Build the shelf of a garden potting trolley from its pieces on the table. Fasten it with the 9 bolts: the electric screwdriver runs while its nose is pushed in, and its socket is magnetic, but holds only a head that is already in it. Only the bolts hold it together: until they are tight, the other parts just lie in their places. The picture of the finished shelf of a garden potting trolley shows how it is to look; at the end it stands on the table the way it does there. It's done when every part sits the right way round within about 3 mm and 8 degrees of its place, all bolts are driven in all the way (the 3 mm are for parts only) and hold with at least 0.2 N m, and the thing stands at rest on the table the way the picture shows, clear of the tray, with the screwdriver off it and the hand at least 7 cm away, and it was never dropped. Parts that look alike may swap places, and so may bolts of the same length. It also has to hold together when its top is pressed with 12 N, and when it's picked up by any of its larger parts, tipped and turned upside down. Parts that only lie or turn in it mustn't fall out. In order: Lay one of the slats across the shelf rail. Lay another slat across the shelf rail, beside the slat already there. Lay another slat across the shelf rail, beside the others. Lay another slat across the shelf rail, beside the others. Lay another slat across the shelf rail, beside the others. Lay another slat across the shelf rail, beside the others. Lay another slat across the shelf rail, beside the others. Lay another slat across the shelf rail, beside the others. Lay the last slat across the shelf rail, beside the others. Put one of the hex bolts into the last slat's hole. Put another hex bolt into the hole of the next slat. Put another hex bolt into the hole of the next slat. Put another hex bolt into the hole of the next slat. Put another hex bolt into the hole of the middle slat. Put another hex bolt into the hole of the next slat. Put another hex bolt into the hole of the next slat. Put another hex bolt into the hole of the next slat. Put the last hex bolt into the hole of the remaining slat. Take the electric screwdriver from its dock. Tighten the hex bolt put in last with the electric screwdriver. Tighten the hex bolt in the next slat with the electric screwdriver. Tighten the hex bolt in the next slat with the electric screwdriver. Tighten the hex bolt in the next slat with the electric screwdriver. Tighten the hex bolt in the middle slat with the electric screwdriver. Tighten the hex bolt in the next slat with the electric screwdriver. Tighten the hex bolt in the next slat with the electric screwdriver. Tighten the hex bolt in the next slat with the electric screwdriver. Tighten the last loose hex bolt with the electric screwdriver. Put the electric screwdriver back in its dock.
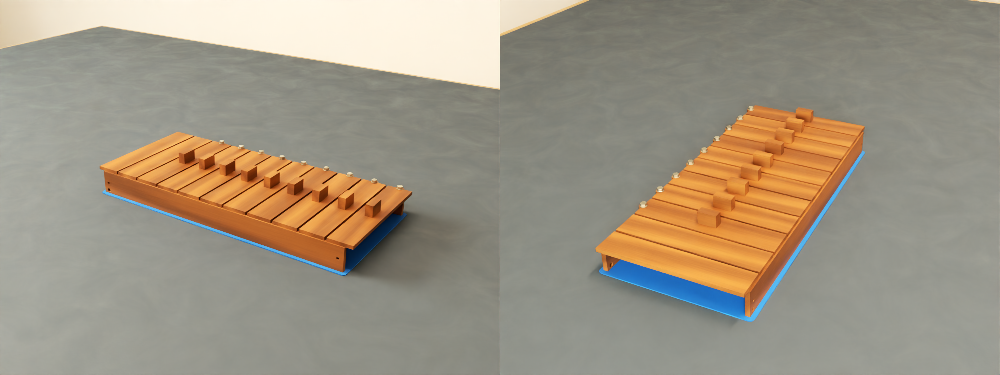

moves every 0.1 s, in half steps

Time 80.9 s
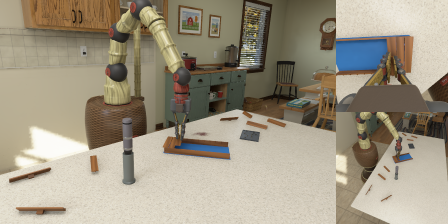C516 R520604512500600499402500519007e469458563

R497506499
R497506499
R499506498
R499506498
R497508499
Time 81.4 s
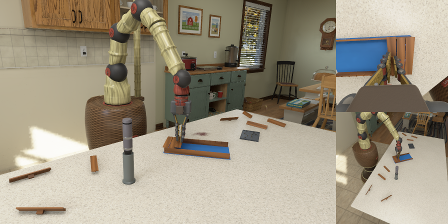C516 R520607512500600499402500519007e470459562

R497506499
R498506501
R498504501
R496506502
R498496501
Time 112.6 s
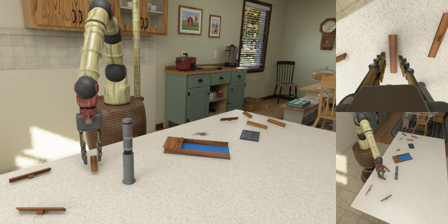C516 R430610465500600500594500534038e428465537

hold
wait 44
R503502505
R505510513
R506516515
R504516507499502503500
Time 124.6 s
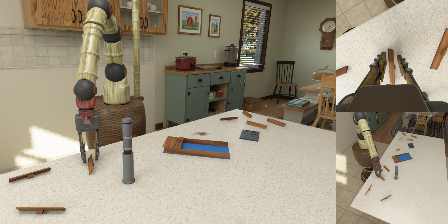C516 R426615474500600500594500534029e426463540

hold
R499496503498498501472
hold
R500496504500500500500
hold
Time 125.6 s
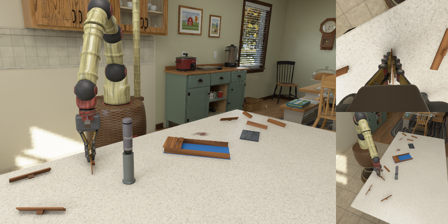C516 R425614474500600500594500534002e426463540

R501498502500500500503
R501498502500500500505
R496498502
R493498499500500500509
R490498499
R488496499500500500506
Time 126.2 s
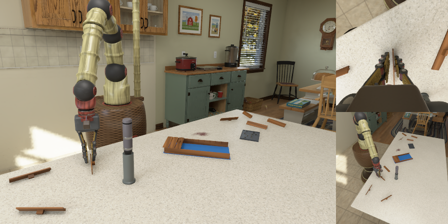C516 R424615473500600500594500534015e425464539

R491498500
R493500499500500500508
R496502500
R496502500500500500507
R496500502
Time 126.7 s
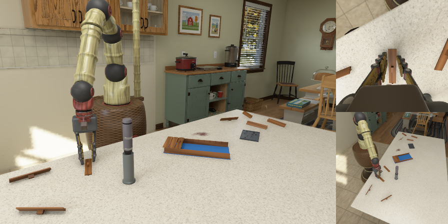C516 R423615473500600500594500534030e424464538

hold
R499496503
hold
R499490503
R498480501
R502474492
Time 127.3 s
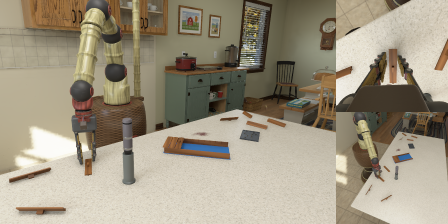C516 R422614473500600500594500534034e424464539

R509474479500500500488
R513480470
R512488468
R507492476
R504496486
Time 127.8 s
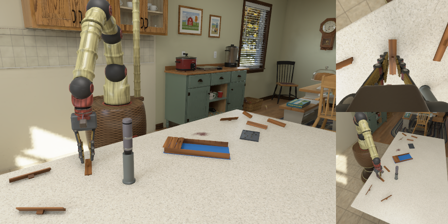C516 R425611466500600500594500534022e425464537

R502496495
R502496499
R502496499
R502496499
hold
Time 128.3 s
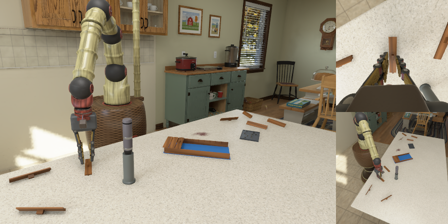C516 R425611464500600500594500534022e426465536

R500496500
hold
R501496502
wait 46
R501500502
R503510505498502501500
R506518506
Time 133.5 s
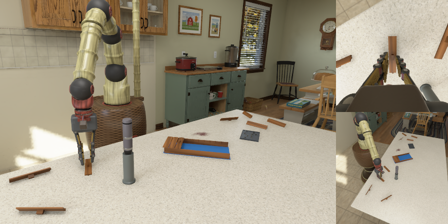C516 R425612464499600500594501533022e426465536

R503518505498504501500
R501512502
R499504503500502500500
hold
hold
R501496502500500500484
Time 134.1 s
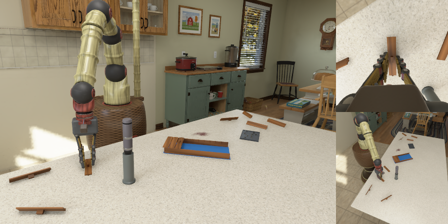C516 R426615465499600500595501532022e426467535

hold
hold
hold
hold
hold
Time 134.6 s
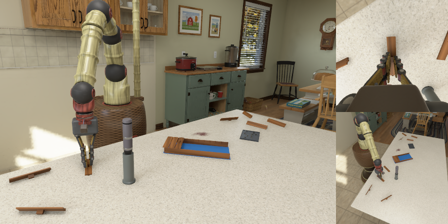C516 R426615464499600500595501532008e426467534

hold
hold
R499496503500500500497
hold
hold
hold
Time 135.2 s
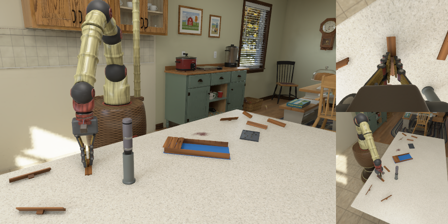C516 R426615465499600500595501532007e426467534

hold
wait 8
R501490502
R501478502
R504456507498490501500
R509434513500476500500
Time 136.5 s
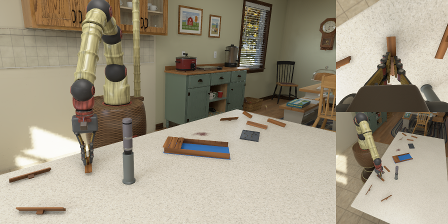C516 R426613464499600500595501532007e426465537

R528428526500460500500
R549436544500448500500
R566456560500440500500
R575474564502438499500
R579490562502438499500
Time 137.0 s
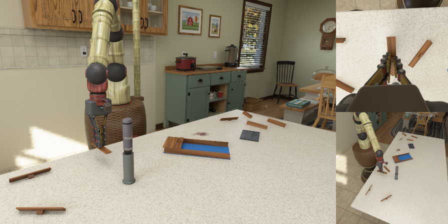C516 R439598476499600499570502571007e432454550

R581498556502438499500
R582498551502438499500
R584498546502438499500
R585498543501438497500
R585498540501438497500
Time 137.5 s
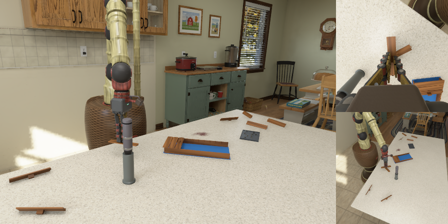C516 R459598488499600499523501597007e440452557

R586498537501438497500
R587500535502438499500
R589500534502438499500
R589498534502438499500
R590498531501438497500
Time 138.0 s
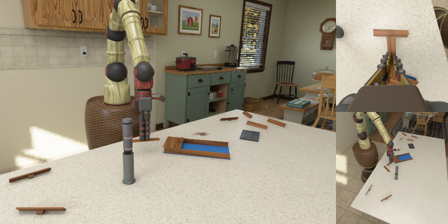C516 R481598497499600499470501595007e450452560

R590498528501440497500
R590498528501440497500
R590498531501438497500
R591500533501438497500
R591502533501438497500
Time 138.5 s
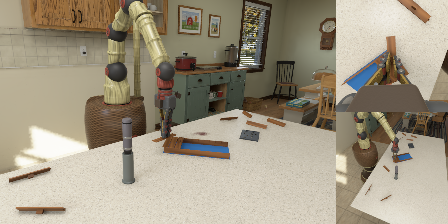C516 R504598504500600499425501566007e460454562

R588506532502440499500
R584510530502442499500
R574514524501450497500
R559520520501458497500
R534520513501472497500
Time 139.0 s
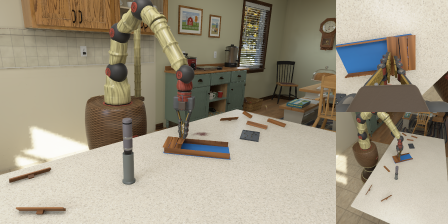C516 R524602511500600500403500525007e471458563

R515516506499484498500
R501510502
R498506501
R498502501
R498502501
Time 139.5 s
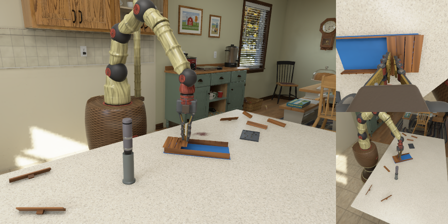C516 R527605512501600499402501518007e473460562

hold
R497500499
hold
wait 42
R498498501
R500502500
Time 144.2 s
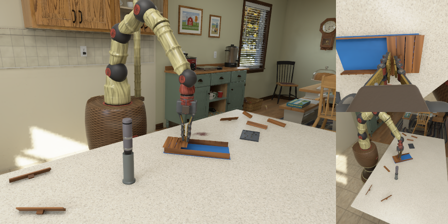C516 R527606512501600499402501518007e474460562

R500504500
R498506501
R498506501
R497506499
R497504499
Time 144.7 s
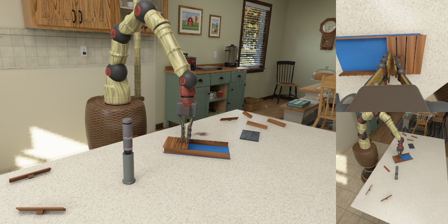C516 R527608512501600499402501518007e475462561

R497504499
R498496501
hold
hold
hold
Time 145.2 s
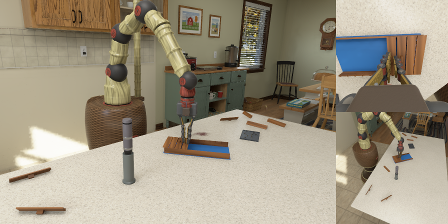C516 R527608512501600499402501518007e475462561

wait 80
R496498500500500500507
hold
hold
R498496501
hold
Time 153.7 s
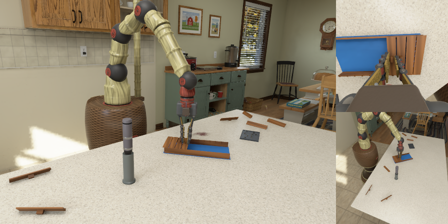C516 R527608512501600499402501518014e475462561

hold
hold
R497484499
R495470498
R473458492500494500500
R442456486502488499508
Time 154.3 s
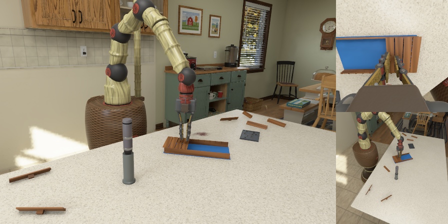C516 R524603511500600499401501515014e472459562

R413462474502484499500
R396474468500484500500
R388488465500484500500
R386494466499484503500
R384496467499484503500
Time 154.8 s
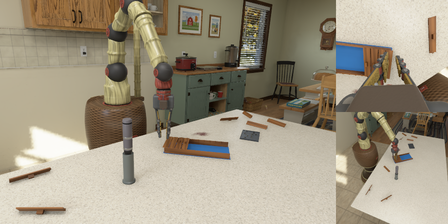C516 R498599503501600500400501501022e458453562

R384498467499486503500
R386502466499488503500
R390508464499488503500
R396516468499488503500
R405526472499488503500
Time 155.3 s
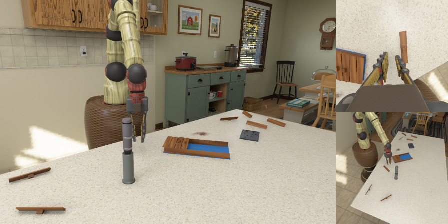C516 R470601494501600500400501490022e446452558

R425536479499488503500
R447540486499488503500
R471532493499490503500
R489520497498492501500
R498510501
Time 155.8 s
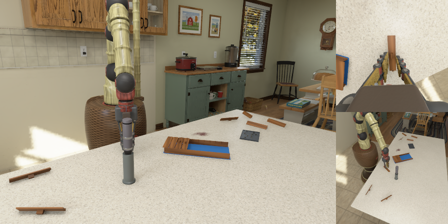C516 R461609491501600500402501482022e442456552

R500506504
R499502503
R499502503
hold
R499500503
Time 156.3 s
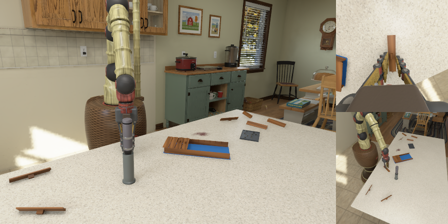C516 R461611491501600500402500482022e443457551

hold
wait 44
R500504500
R501512497
R501518497
R501516497
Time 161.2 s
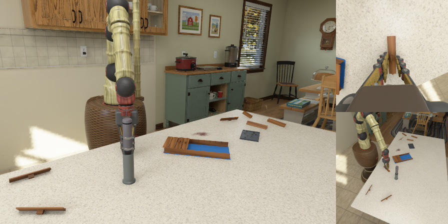C516 R461614490500600500402500482022e443459549

R500510500
hold
R499498503
R499498503500500500484
hold
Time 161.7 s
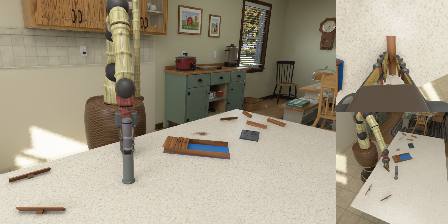C516 R461615490501600500402500482022e444460548

hold
hold
hold
hold
hold
